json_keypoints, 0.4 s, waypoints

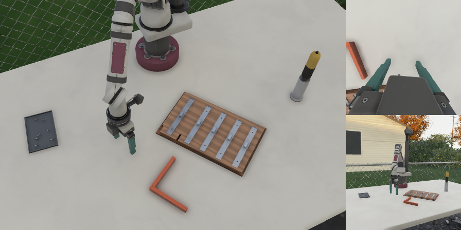R 347 -264 48, 2 -2 -100, -94 -33 -1, 70. Camera 942 -367 1071, -51 23 -83, 42 91 0
{"arm": {"points": [344.2, -262.0, 168.0, 389.2, -249.1, 48.6, 304.3, -279.2, 47.4]}}

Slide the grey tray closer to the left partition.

{"arm": {"points": [272.4, -403.8, 166.0, 319.1, -404.2, 46.6, 229.9, -416.8, 45.7]}}
